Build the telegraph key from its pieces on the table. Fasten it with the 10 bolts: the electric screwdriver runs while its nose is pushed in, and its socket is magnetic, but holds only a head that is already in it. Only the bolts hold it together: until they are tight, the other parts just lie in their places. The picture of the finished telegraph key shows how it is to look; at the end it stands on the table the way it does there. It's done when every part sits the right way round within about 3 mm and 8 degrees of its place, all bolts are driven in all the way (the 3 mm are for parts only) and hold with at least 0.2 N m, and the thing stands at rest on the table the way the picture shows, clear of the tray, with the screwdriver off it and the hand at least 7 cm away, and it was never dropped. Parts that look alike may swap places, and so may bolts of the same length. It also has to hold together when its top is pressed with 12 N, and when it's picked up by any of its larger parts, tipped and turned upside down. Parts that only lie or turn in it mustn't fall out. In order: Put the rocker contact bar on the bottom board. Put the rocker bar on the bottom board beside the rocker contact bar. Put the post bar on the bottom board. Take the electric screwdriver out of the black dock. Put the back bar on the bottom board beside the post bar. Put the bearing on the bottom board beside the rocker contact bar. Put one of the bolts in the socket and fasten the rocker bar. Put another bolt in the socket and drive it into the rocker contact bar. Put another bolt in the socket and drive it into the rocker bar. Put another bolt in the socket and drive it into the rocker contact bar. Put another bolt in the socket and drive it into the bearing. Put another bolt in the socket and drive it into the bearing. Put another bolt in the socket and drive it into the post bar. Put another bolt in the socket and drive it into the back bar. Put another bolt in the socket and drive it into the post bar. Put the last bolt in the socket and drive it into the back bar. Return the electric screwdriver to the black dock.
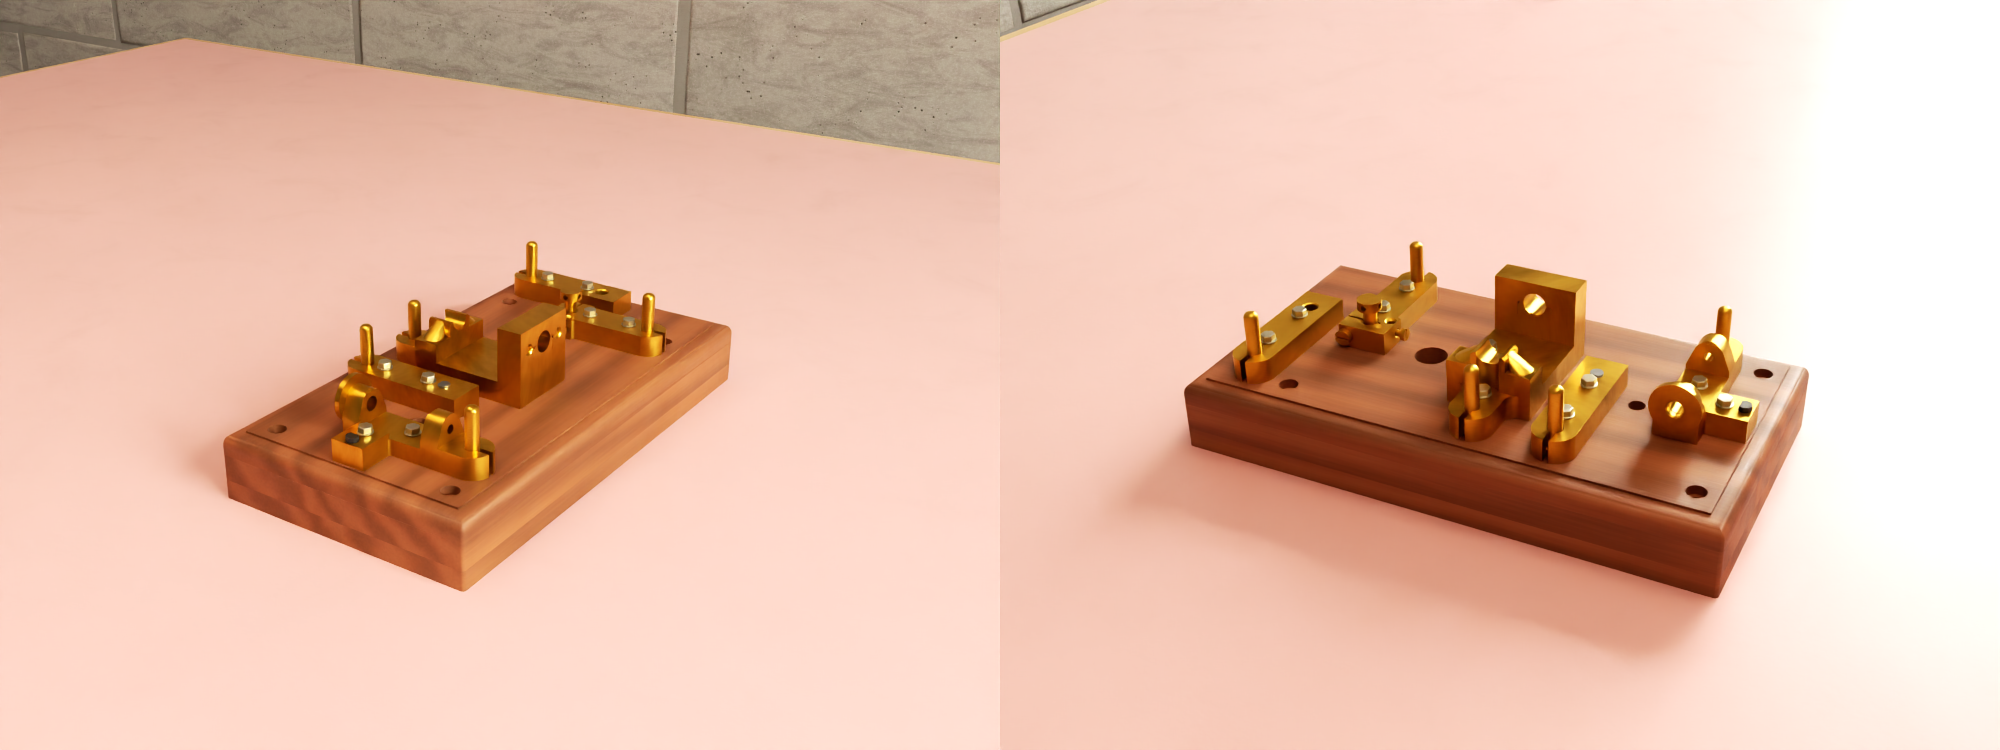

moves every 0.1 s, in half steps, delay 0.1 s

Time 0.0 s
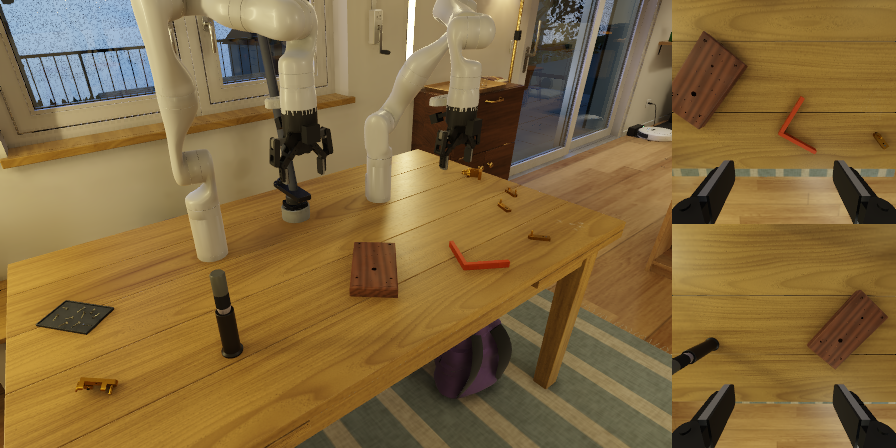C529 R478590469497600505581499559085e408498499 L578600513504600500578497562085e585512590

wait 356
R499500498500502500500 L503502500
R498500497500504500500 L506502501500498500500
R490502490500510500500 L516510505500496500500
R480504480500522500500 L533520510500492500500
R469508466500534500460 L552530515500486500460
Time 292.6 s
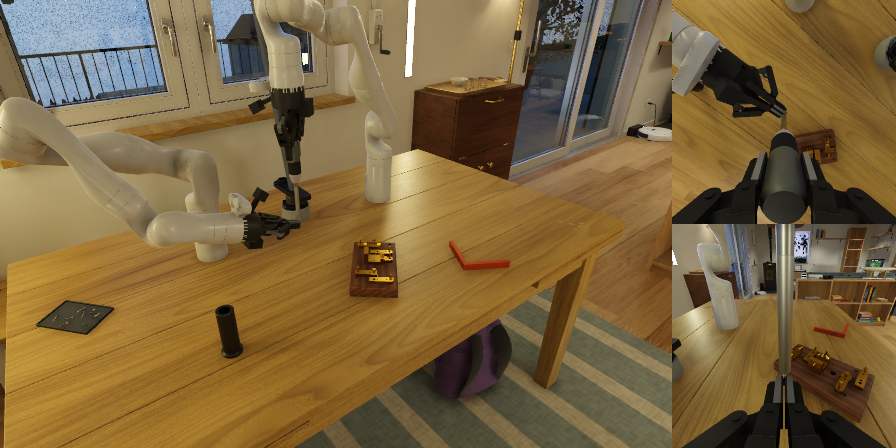C529 R471627489580521556557497418001e351552443 L473581491503600502522497597031e503518560

L505502504
L500502500
L498502497
L499504496
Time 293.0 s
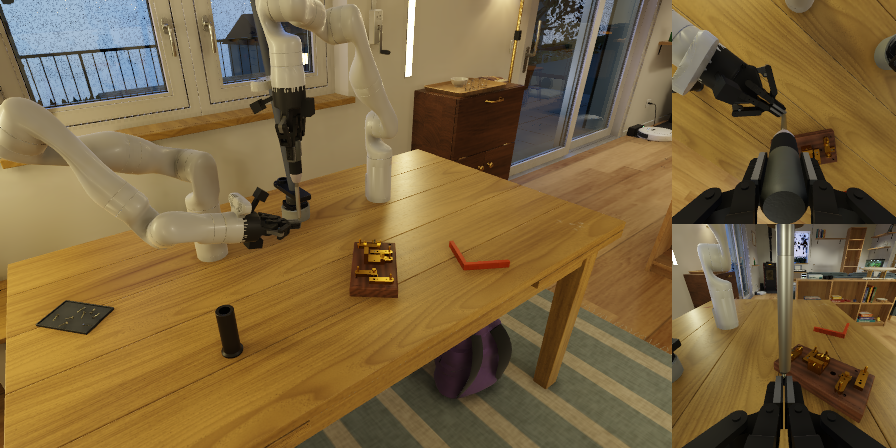C529 R471627489580521556557497418001e351552443 L473581491503600502522497597031e503517561

L502504496
L502504499
L501504502500510500500
L498502501499532498500
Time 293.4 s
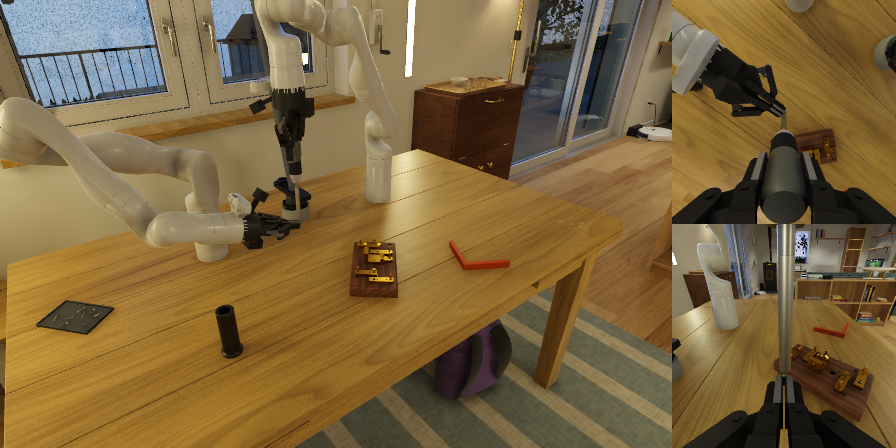C529 R471627489581521555557497418001e351552443 L473581491503600503522497597031e503518560

L497502500500552500500
L497504500500562500500e524498489
L499504498500566500500e538498483
L499502498500570500500e541500481
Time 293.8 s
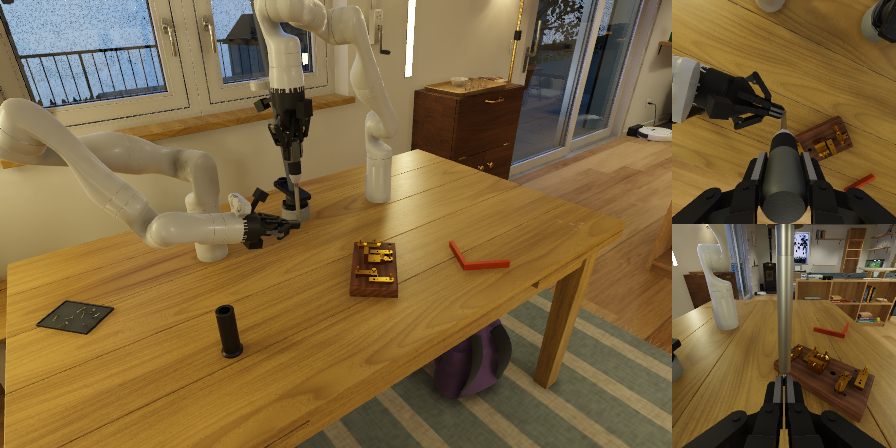C529 R471627489581521556557497418002e351552443 L473582491504600501553497585031e506518559

L500502500501570502500e541504478
L502504499501568502500e542506475
L500504500500568500500e537508476
L500504500500564500500
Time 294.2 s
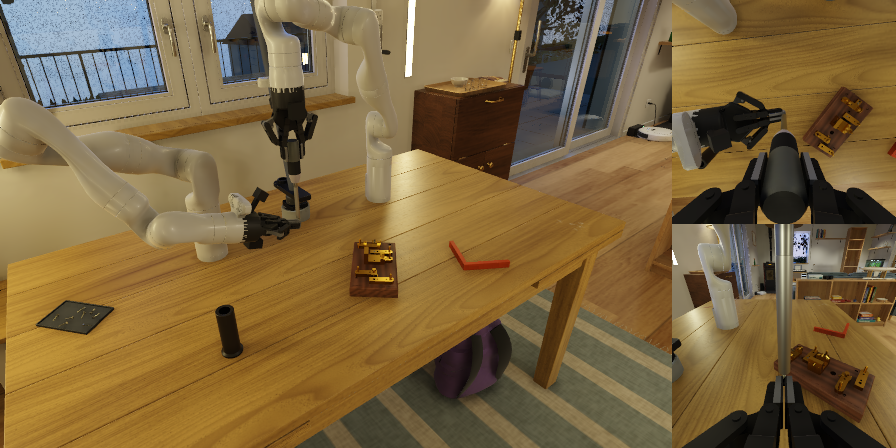C529 R471627489580521556557497418001e351552443 L473581490504600499587497548031e514518555

L500504500500556500500
L500504497
L500504497502502499500
L502504499500486500500
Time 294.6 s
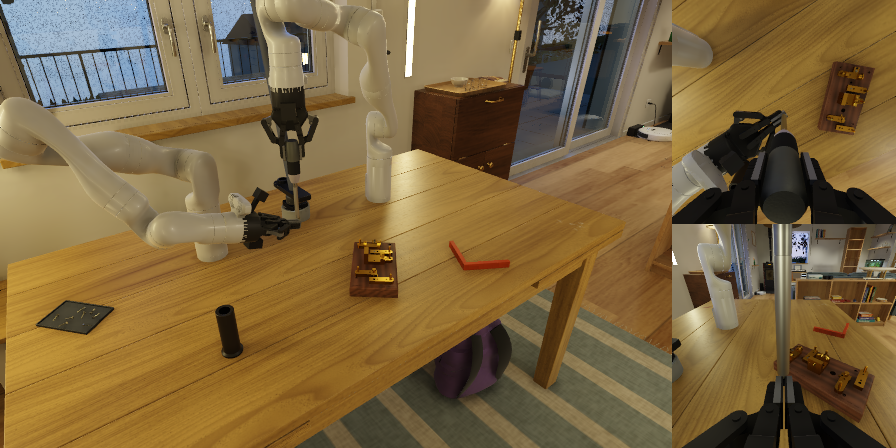C529 R471627489581521556557497418001e351552443 L474581489503600497599497513031e517519552

L500506500500482500500
L502504499500482500500
L500506497500484500500
R500498500 L500504497500488500500
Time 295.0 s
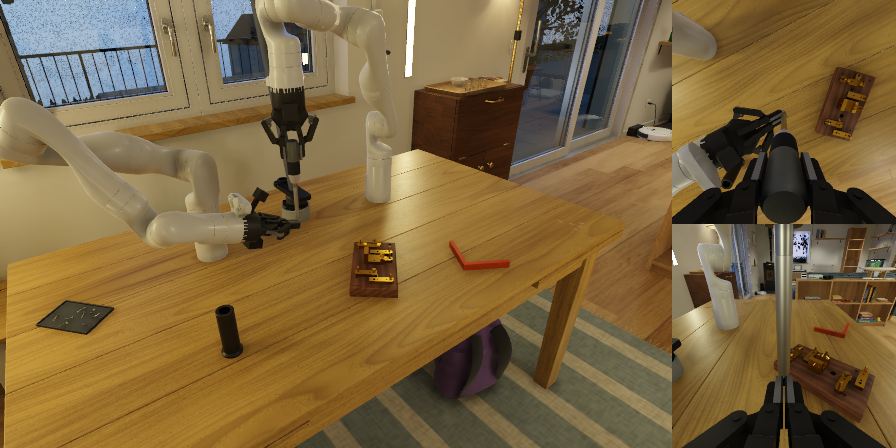C529 R471627489580521556557497418001e351552443 L474582490503600498597497524031e517519552

hold
hold
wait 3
L500500500
L500496500
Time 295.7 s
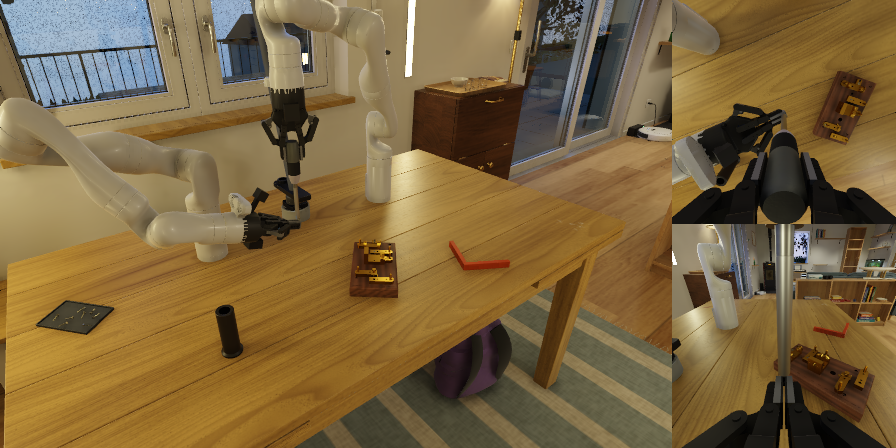C529 R471627489581521556557497418002e351552443 L474582489504600498596497529031e516519552

L503490500
L503486500
L501482502
L501482502
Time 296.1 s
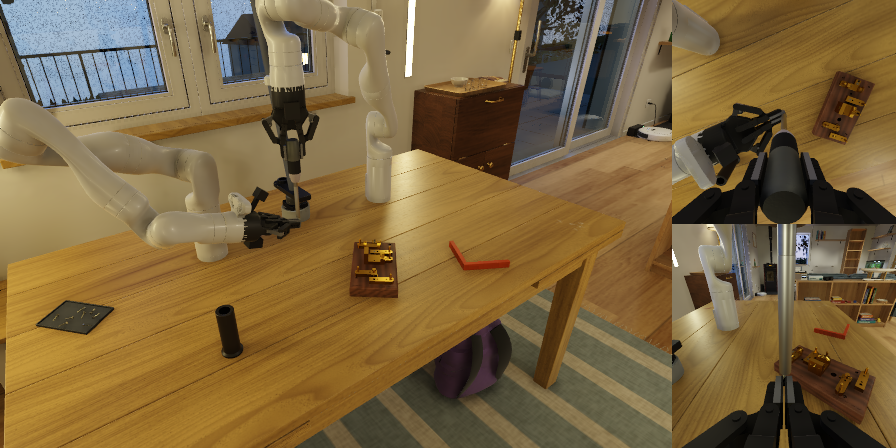C529 R471627490580520556557497418002e351552443 L474581489504600499596497529031e516519552

hold
L500496500
hold
hold
hold
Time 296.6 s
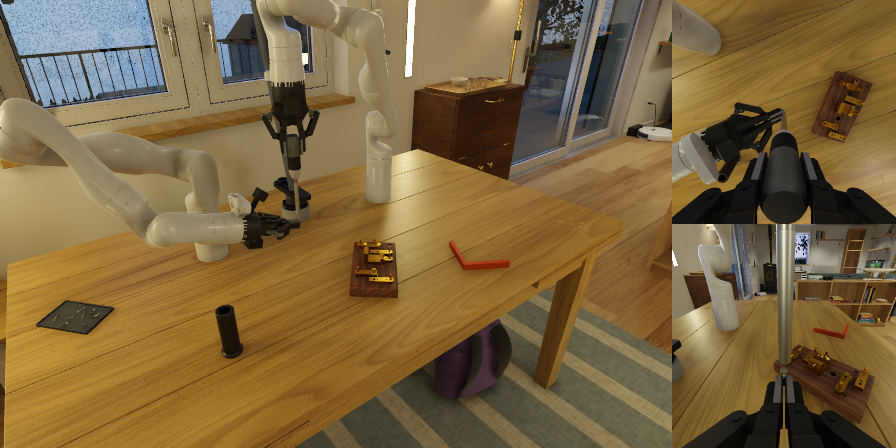C529 R471627489581520556557497418002e351552443 L474578490504600498596497529031e516519552

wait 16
L500500500
L500506500
L500510500
L498510501
L498506501
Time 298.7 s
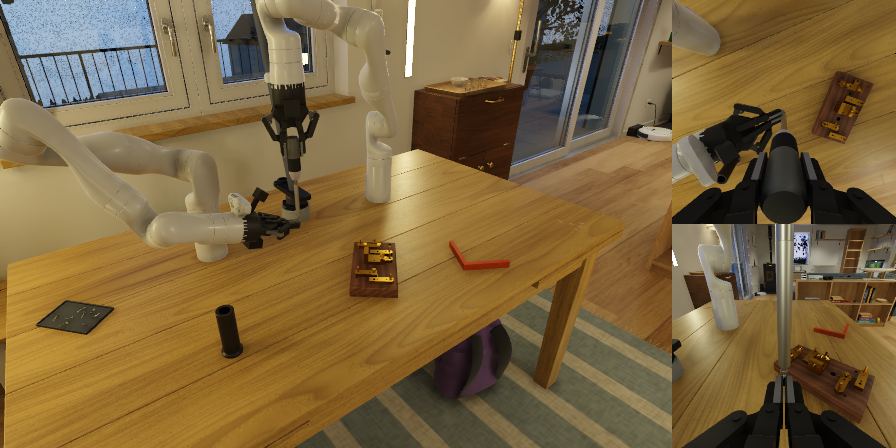C529 R471627489581520556557497418002e351552443 L474580490504600498596497529031e516519552

L501506502
L501506502
hold
hold
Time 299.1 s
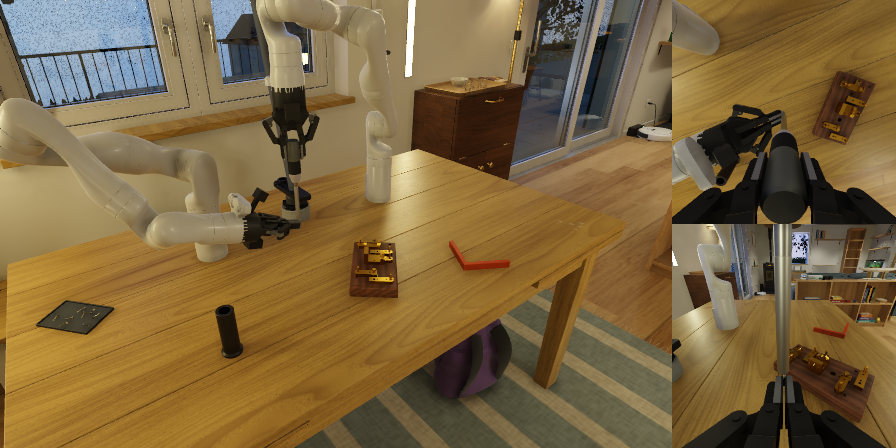C529 R471627489581521556557497418002e351552443 L474581490503600498596497529031e517519553

hold
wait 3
L503500498
L506500498
L503500500
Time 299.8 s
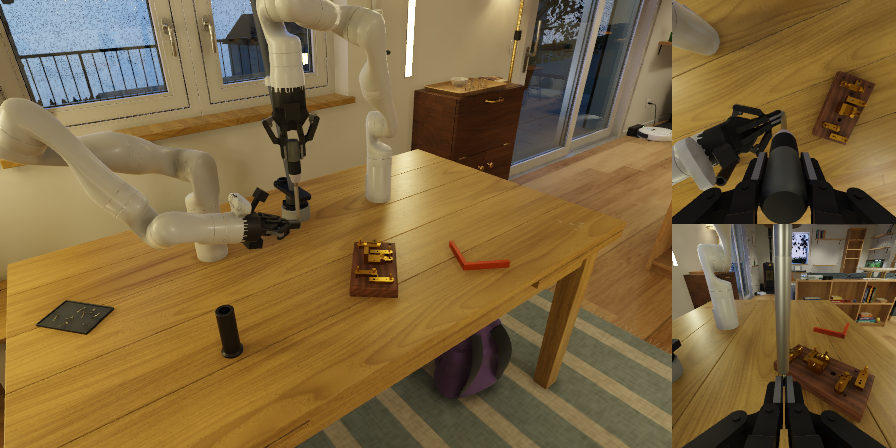C529 R471627489581521556557497418002e351552443 L474581490503600498596497529031e517519553

L497498502
L494498499
L496500495
hold
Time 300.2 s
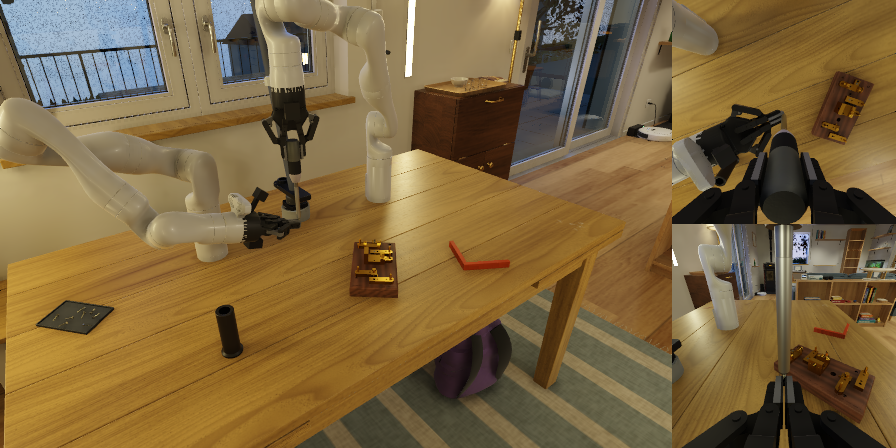C529 R471627489580521556557497418002e351552443 L474581490504600498596496529031e517519553

L500500500498496501500
L498500501498476501500
L499500498498454501500e490496510
L498500497500442500500e478496514
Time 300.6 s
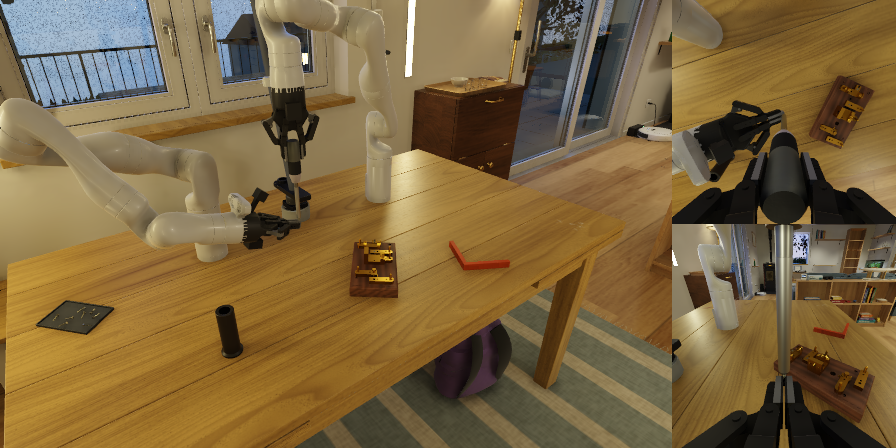C529 R471627489581521556557497418002e351552443 L474581490504600499591497541031e516519553

L499500498498436501500e470492523
L500498500498434501500e467490526
R500498500 L502498499498432501500e466494524
L499500498497432500500e461496525
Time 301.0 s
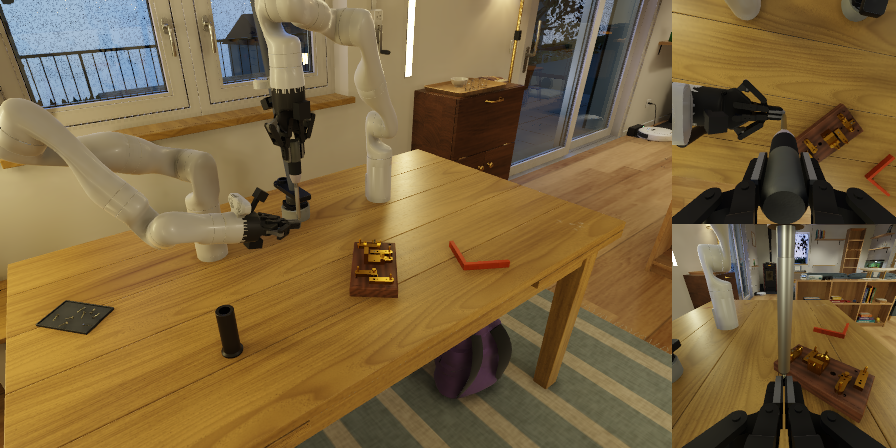C529 R471627489581520555557497418002e351552443 L474581490504600502562496579031e510519556

L499500498497434500500e460498523
L502498499497436500500
L502498499497442500500
L502498499499460498500
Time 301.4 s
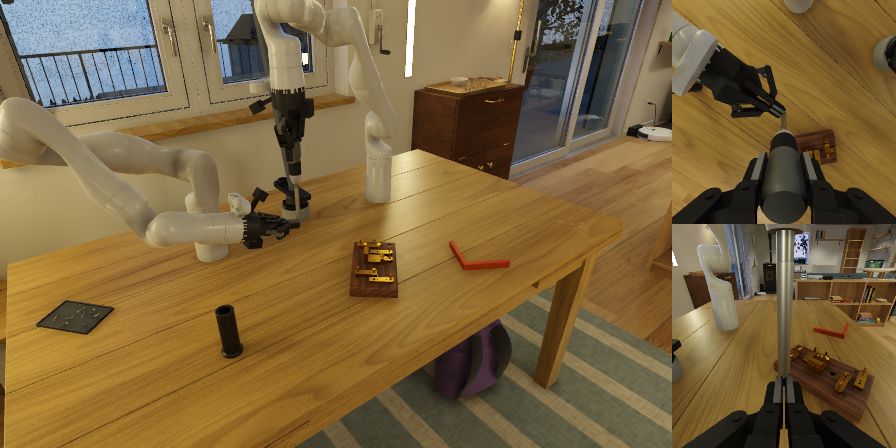C529 R471627489581520556557497418001e351552443 L473582491503600503517497598031e503519559

L502498499499488498500
L502498499497510500500
L501498502497518500500
L500500500499518498500
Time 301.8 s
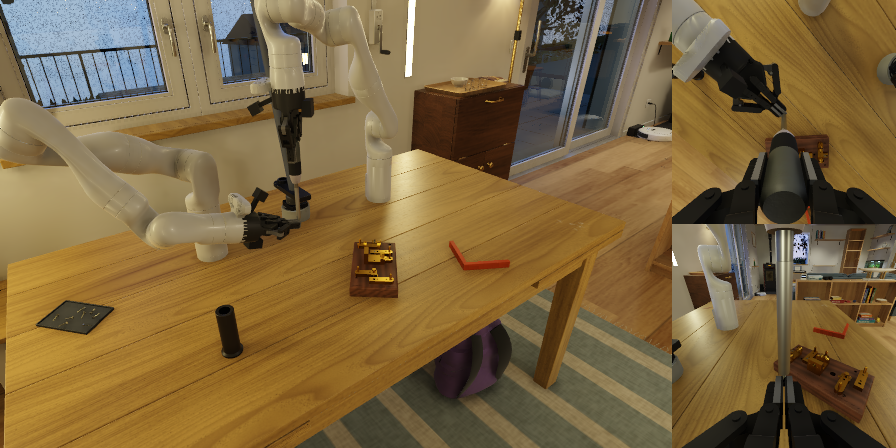C529 R471627489581520556557497418002e351552443 L473582491503600503511497599031e502518560

L500500500499518498500
L502500499500514500500e496502501
hold
L499500498499502498500
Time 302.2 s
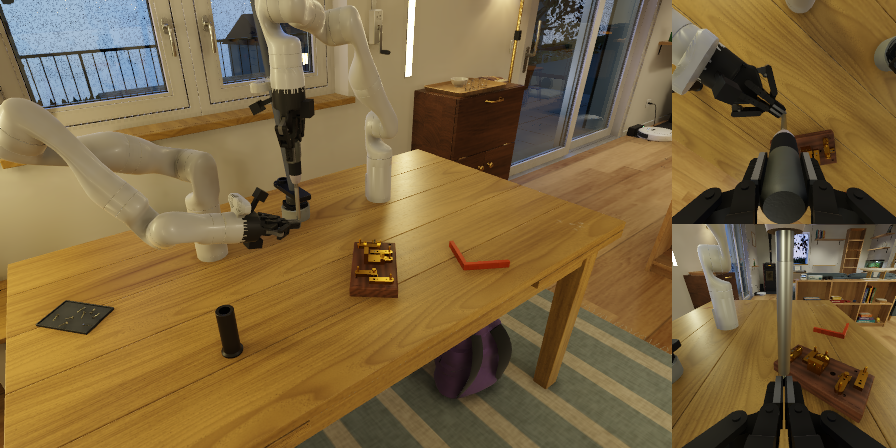C529 R471627489581520556557497418002e351552443 L473582491503600503521497598031e503518560

hold
hold
hold
hold
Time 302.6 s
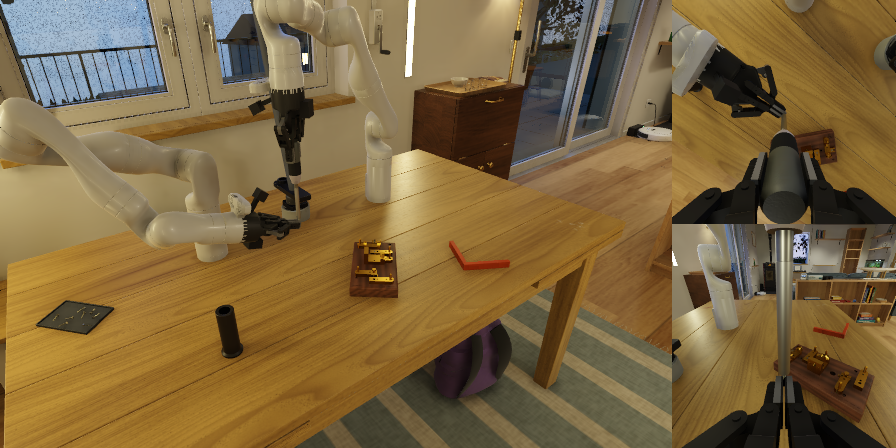C529 R471627489581521556557497418002e351552443 L473582491503600503522497597031e502518560

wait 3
L500500500
R498500501500500500514
R500500500500500500504
R500500500
R499500498
R498500497 L500496503
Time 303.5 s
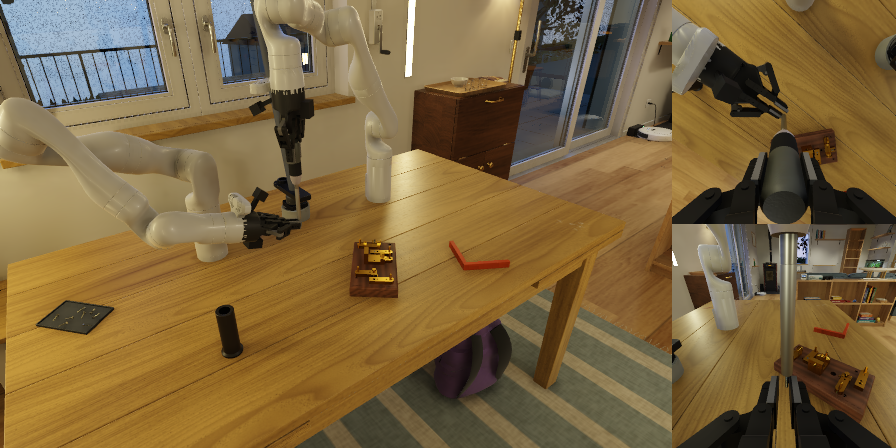C529 R471627489581521556557497418010e351552443 L473582490504600502522497598031e502518560

R491498492 L508496507
R483498485 L520500510
R470498481497500502500 L541506514
R457500478495502506500 L563516519
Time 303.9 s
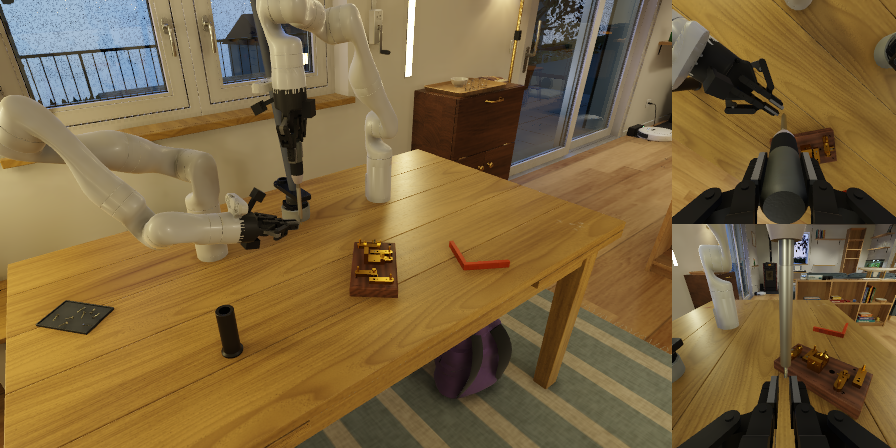C529 R468627488581521556557497418010e350551445 L475582492504600502522497597031e503516562

R443504476493504513500 L584524523
R433510476489508519500 L595528525
R426516479484510525500 L600530524
R418520480482510529500 L601530523
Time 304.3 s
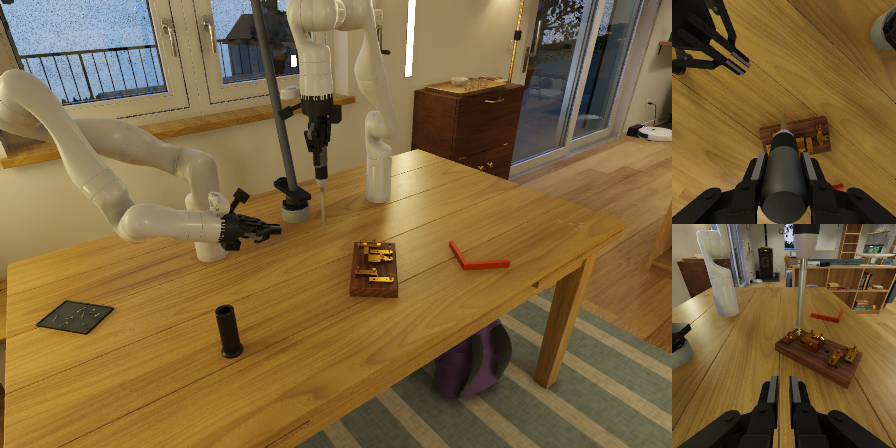C529 R457628483580531551554497416010e346539456 L491588496503600502522497597031e513509571

R416522477482512532500 L601532523e535480529
R416524474483512533500 L601530523
R415522469484512535500 L596530526
R412518465484512535500 L594532526
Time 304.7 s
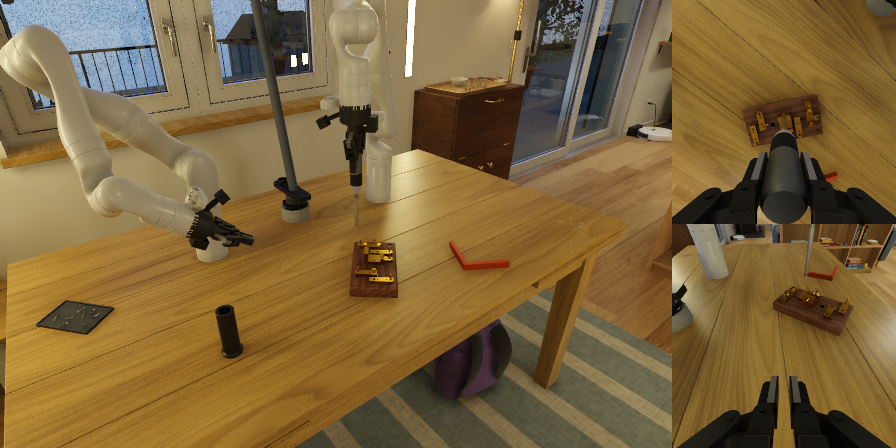C529 R440633478575554538547497412010e349521476 L513595501503600502522497597031e521504577

R409518454484510535500 L576538522
R406520444484510535500 L555540515
R401522438485512537500 L532542508
R399522439488512537500 L516542501
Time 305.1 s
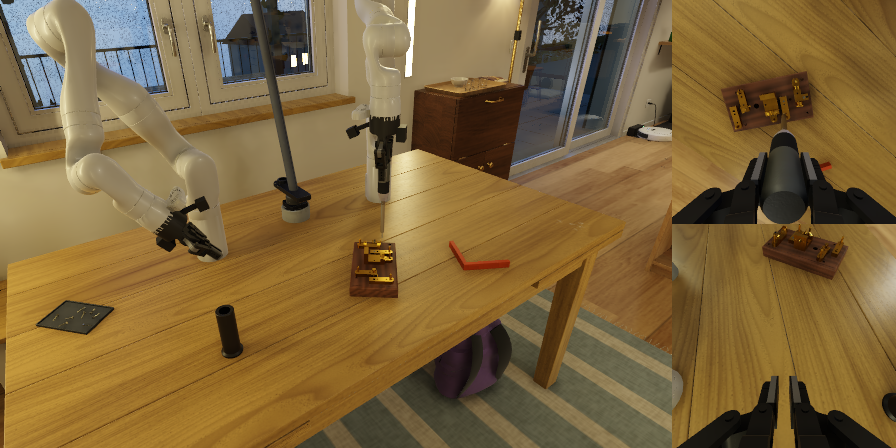C529 R421637469561575525540498408010e359510490 L530603505503600502522497597031e527502580

R401520440488512537500 L504538499
R401518445488512537500 L499532498
R405516452488512537500 L499520498
R410514459489512539500 L500510500
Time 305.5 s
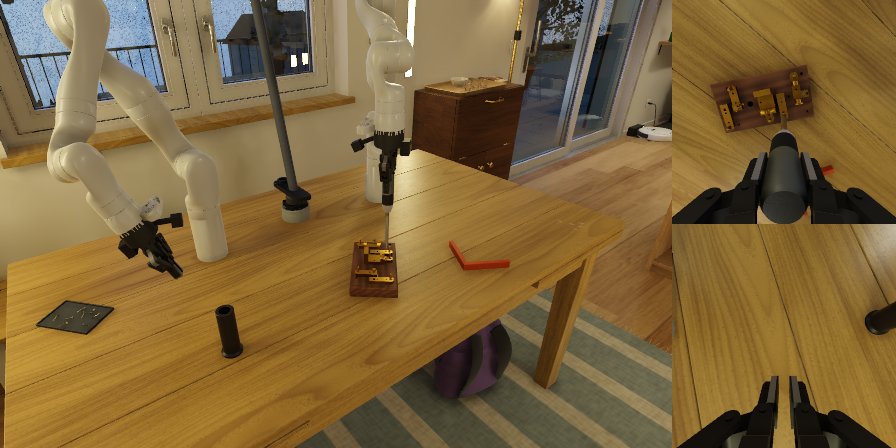C529 R400642456542590513531499405010e366506493 L532612505504600502522497597031e527503577

R415514469491514537500
R422518477493516536500
R431518490493522531500
R446512502496532524500
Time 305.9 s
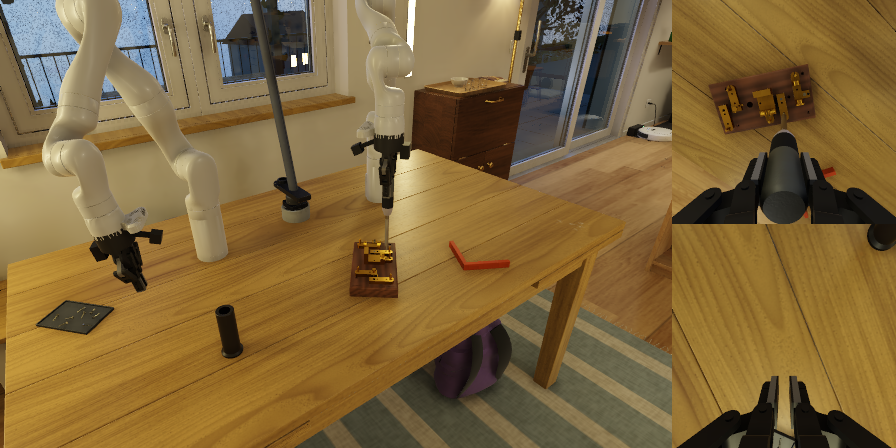C529 R381647449518598504521500402010e373504492 L532613505504600502522497597031e527503577

R459508512498542514500
R473508518501550507500
R479506519501554504500
R479506516500556503500
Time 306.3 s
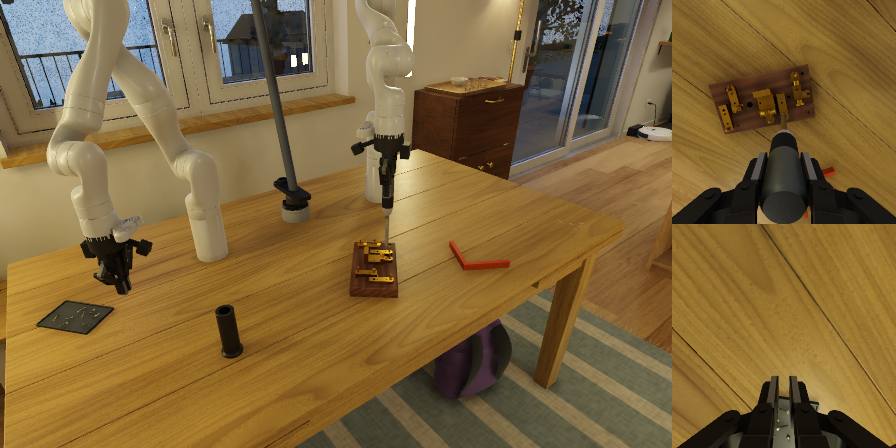C529 R372649451508600499491500400010e377503492 L532613505504600502522497597031e527503577

R478504514498556501500
R479504512500558500500
R477504510500558500500
R476506508500556500500
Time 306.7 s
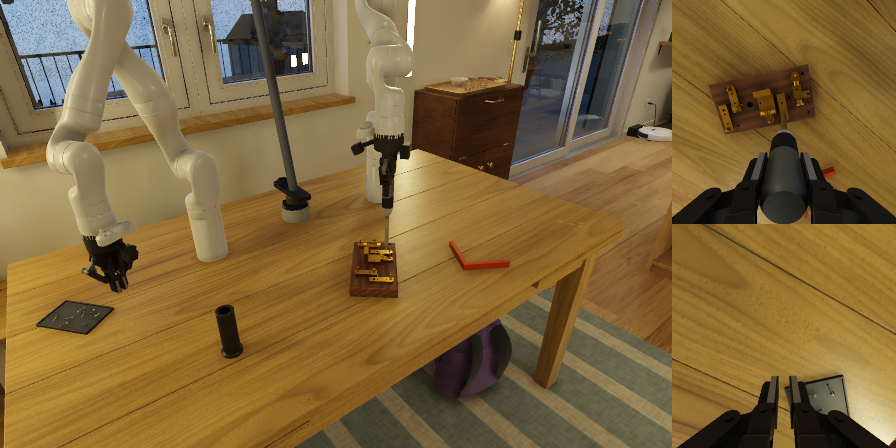C529 R368650453506600496451500413010e379502492 L532613505503600502522497597031e527504577

R478506507500556500500
R476506506500556500500
R474506502500556500500
R472506499500556500500
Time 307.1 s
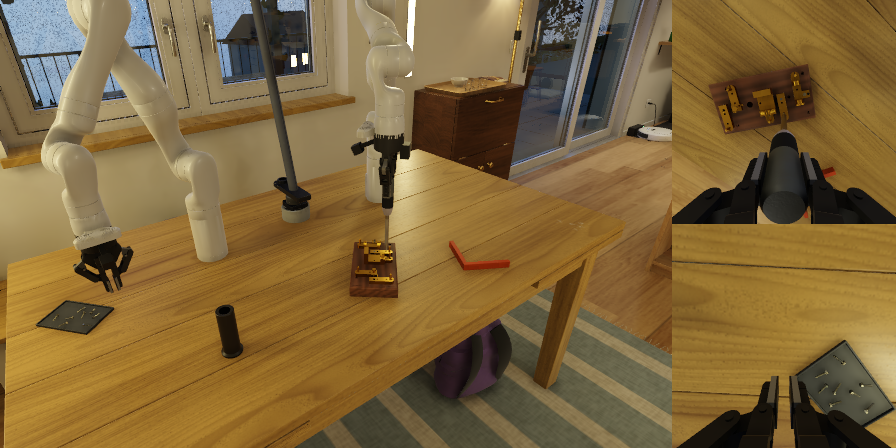C529 R363651454504600494419500441010e379503490 L532613505503600502522497597031e527504577

R472506496501556502500
R471508495501556502500
R472508494500556500500
R471506492500556500500
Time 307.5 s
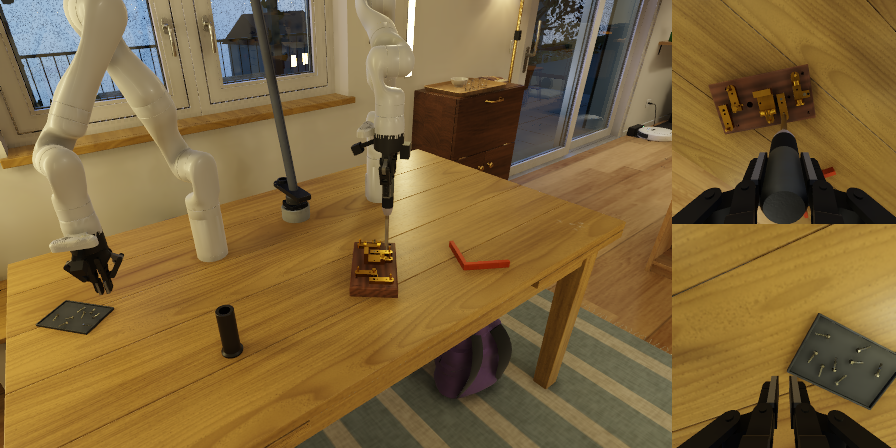C529 R356653452501600494402500480010e378504486 L532613505504600502522497597031e527503577

R471508492501552502500
R474514495504548502500
R479524496508538501500
R488534497514526499500
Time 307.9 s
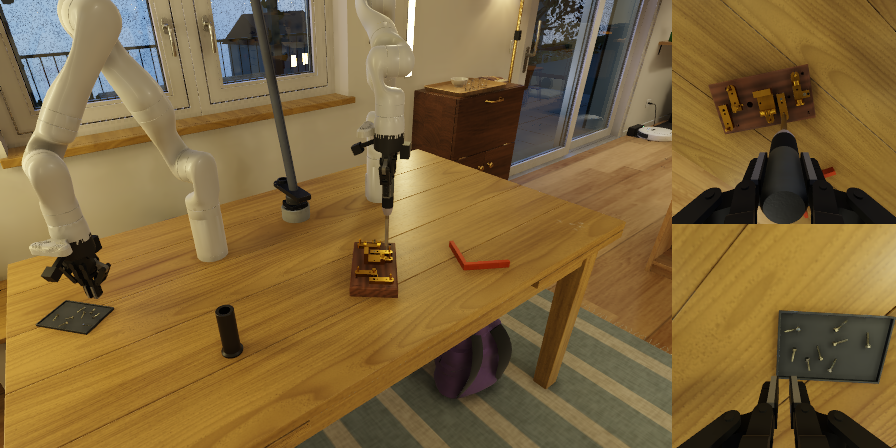C529 R349655450499600495402500520010e377507481 L532613505504600502522497597031e527503577

R493536498516514498500
R500532500515504496500
R500524500513500497500
R498514501
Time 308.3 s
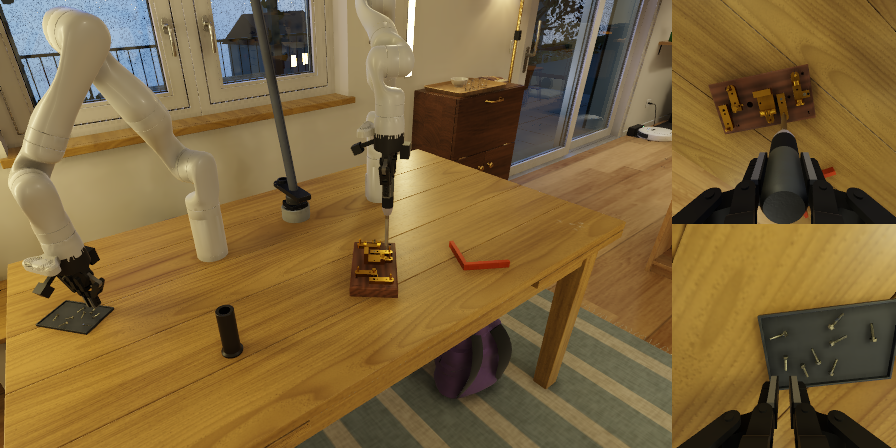C529 R347662450501600506405499532010e375514469 L532613505504600502522497597031e527503577

R498504501503500500500
hold
hold
hold
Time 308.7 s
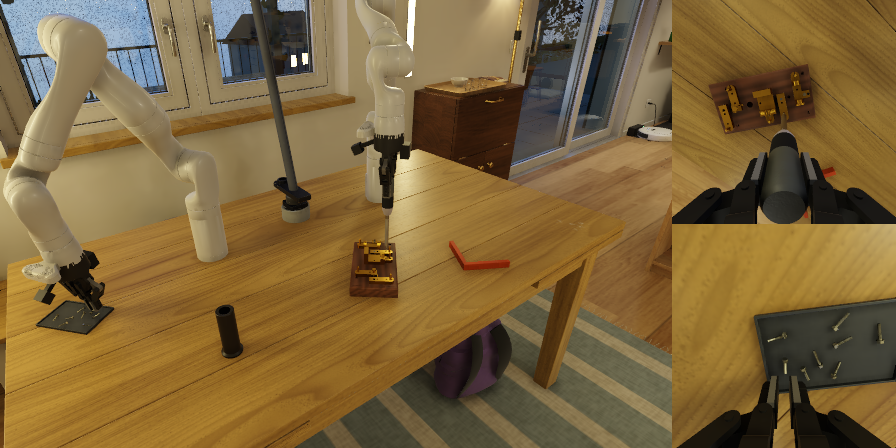C529 R347664450501600509405498532010e375516465 L532613505503600502522497597031e527504577

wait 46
R500504500 L500500500
R498508501 L500502500
R500512503 L500504500
R501514504 L499506498
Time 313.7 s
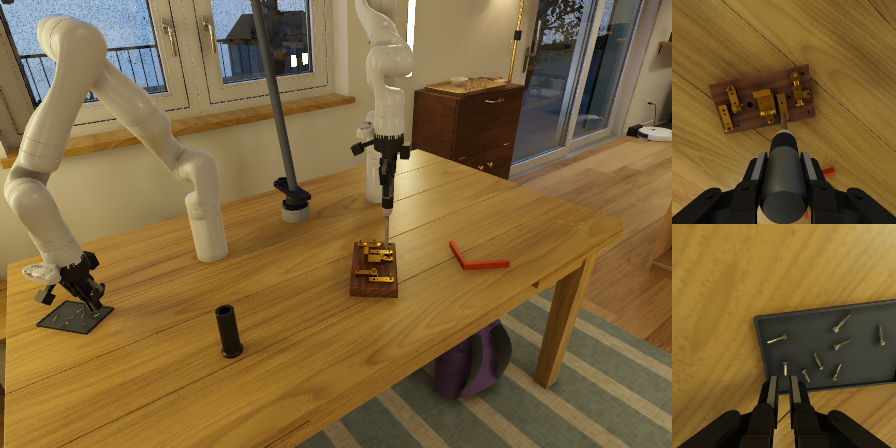C529 R347665450501600509405498532010e375516465 L532613505504600502522497597031e527504577

R501516504
R501514504 L500504500e490502497
R501510502
R501508502
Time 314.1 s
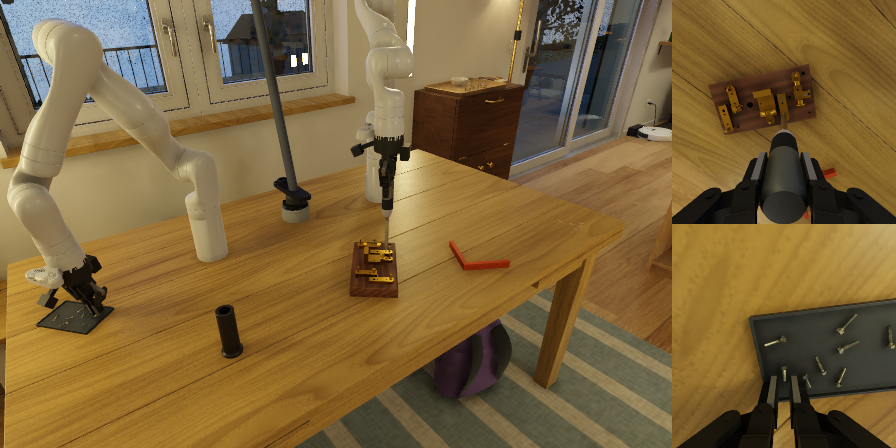C529 R347668451501600509405498532010e373518463 L532614505503600502522497598031e526504576

R500508500
R500506500
R500504500
hold
hold
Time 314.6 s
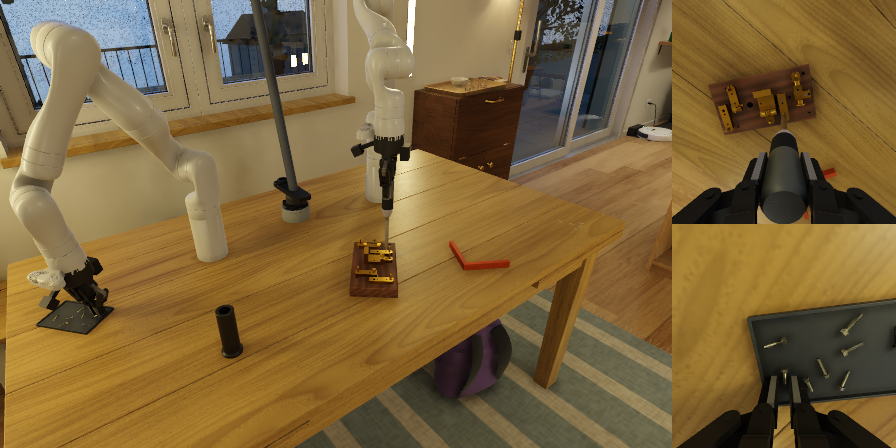C529 R347669451501600509405498532010e372519463 L532614505503600502522497598031e526504576

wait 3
R500504500500500500490 L500504500
L502502496
L503500498
L501500504
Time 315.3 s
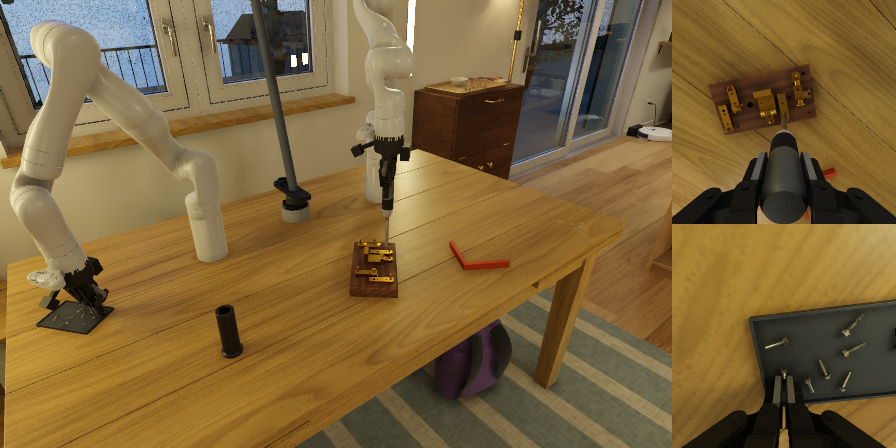C529 R347669451501600509405498532002e372519463 L532614505503600503522497597031e526504576

L498500507
L493500501
L495500496
L505500496
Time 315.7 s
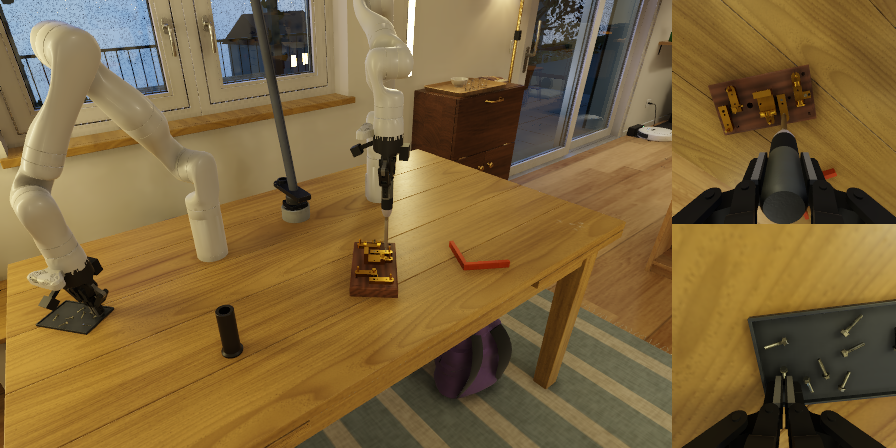C529 R347669451501600509405498532002e372519463 L531614505504600502522497597031e526504577

L510498500
L504498505
L495498504
L494498495
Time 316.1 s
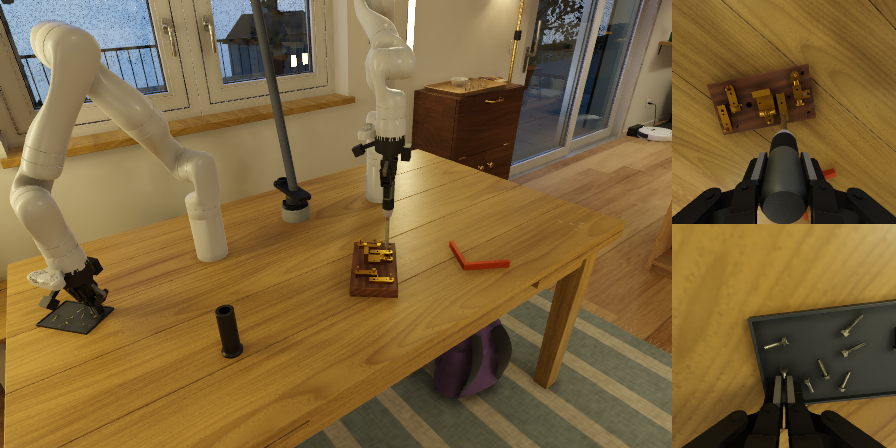C529 R347669451501600509405498532002e372519463 L532614506503600502522497598031e526504576

L497498492
L500500497
L502500503
L502500503
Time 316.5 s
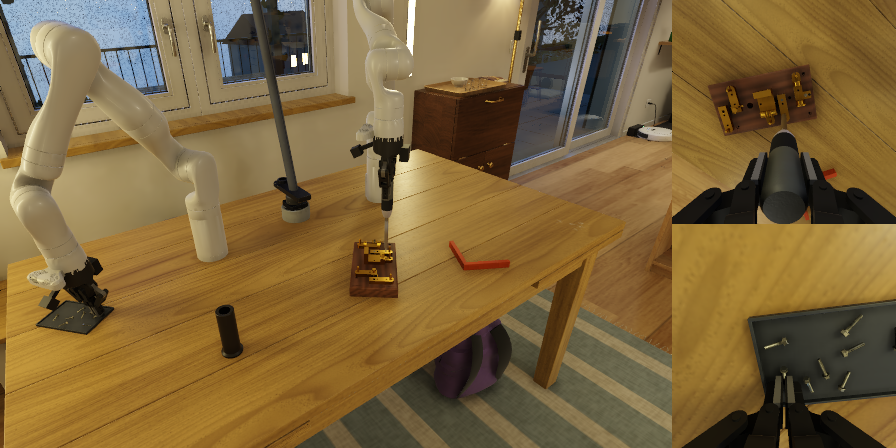C529 R347669451501600509405498532002e372519463 L531615505504600503522497597031e526504576

L500500500
L500502500
hold
hold
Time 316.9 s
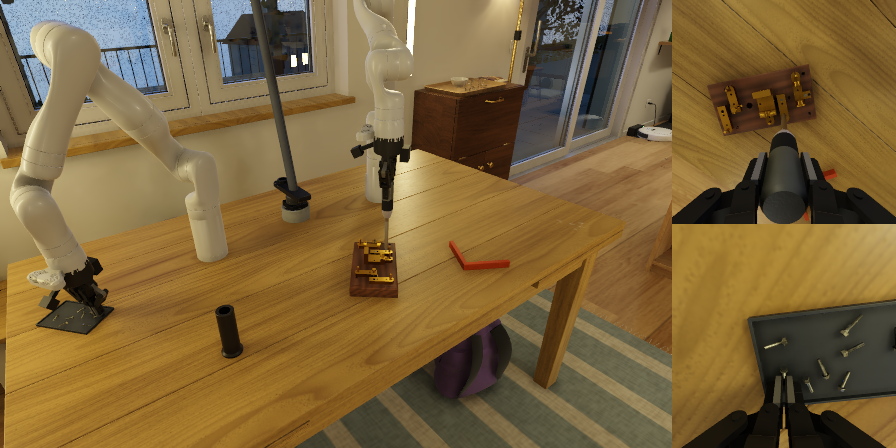C529 R347669451501600509405498532002e372519463 L531615505503600502522497597031e526504576

hold
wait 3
R500502500 L500502500
R500496500 L500504500
R500488500 L500506500
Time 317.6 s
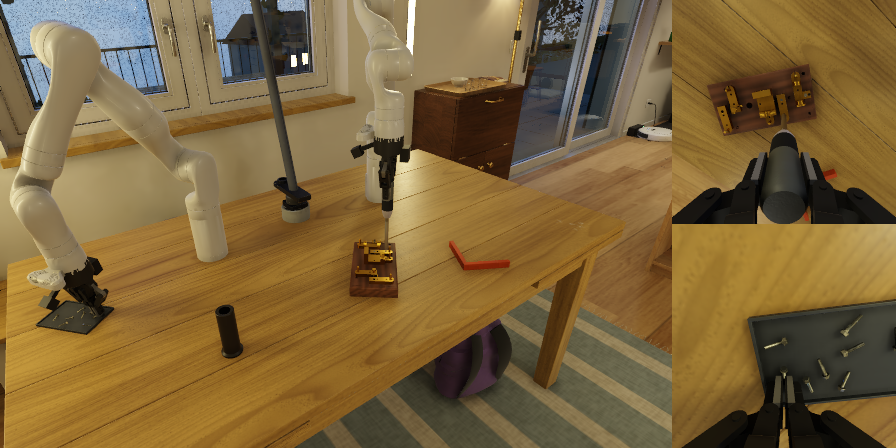C529 R347669451501600509405498532002e372519463 L531615505503600502522497597031e526504576

R500474500493500501500 L500504503
R498460501487498503500 L498504507
R501452502482492503500 L497502502
R507452502482482503500 L501502492
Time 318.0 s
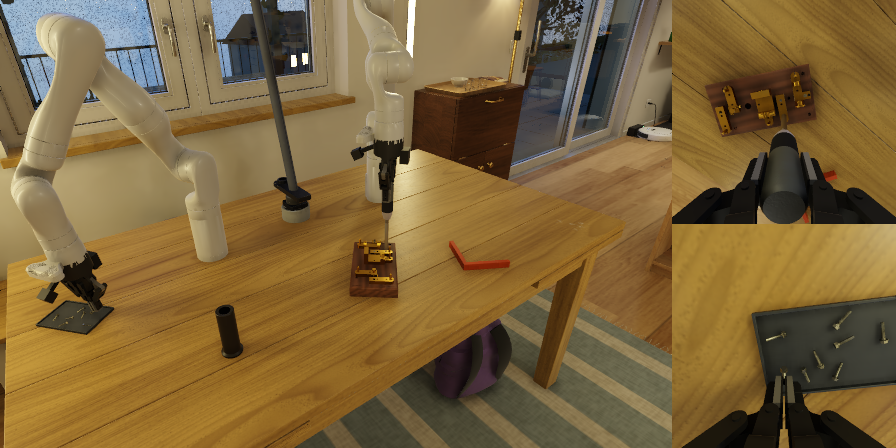C529 R347664451500600504405499532002e374514469 L531616506503600502522497598031e526504576

R515462503486470501500 L507502492
R522472506492458499500 L506500505
R528482506497450500500 L501500507
R529488505500446500500 L494502495
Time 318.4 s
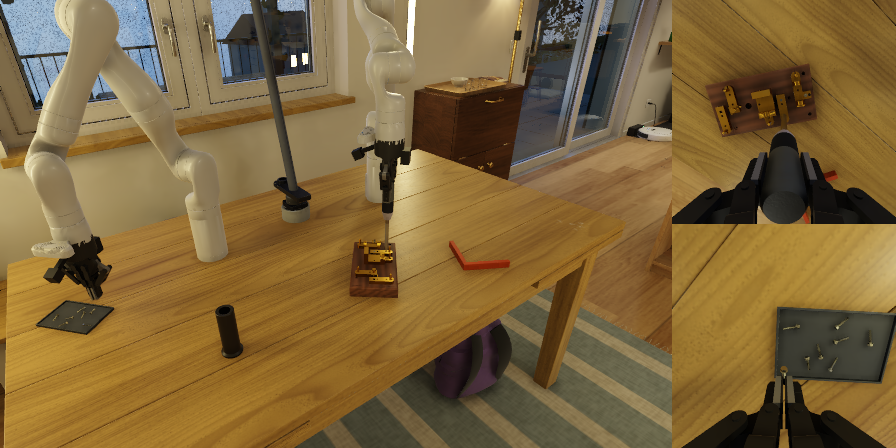C529 R350655452499600494401500511002e376506482 L532616505503600503522497597031e526504575

R532490505500444500500 L497502492
R529490505500444500500 L506502501
R528492504499444498500 L508502507
R526492500500444497500 L497502502
